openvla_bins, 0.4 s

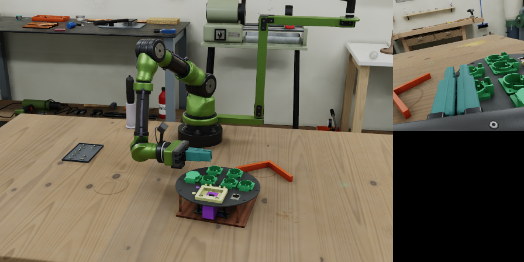R 32 73 1476, 95 6 -32, -32 33 -89, 6. Camera 1466, 1 -93 -36

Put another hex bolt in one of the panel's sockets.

130 134 130 128 128 128 9
